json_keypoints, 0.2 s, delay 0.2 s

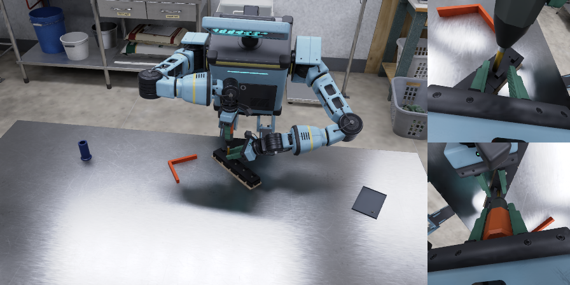R 370 -52 166, 1 0 -100, 99 -17 1, 33. L 367 -42 54, -14 -85 -50, -99 17 0, 33. Base. Camera 1673 74 1133, -78 -11 -61, -14 99 0
{"right": {"points": [369.4, -51.7, 286.3, 344.0, -47.3, 166.1, 396.5, -56.4, 166.4]}, "left": {"points": [384.3, 60.8, 113.6, 340.8, -37.2, 53.6, 392.9, -46.0, 53.5]}, "base": [0.0, 0.0, 0.000]}

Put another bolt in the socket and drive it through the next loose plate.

{"right": {"points": [368.7, -51.8, 280.7, 359.5, -49.7, 160.7, 379.4, -53.2, 160.8]}, "left": {"points": [384.5, 61.2, 113.7, 341.0, -36.8, 53.8, 393.1, -45.6, 53.6]}, "base": [0.0, -0.1, 0.000]}
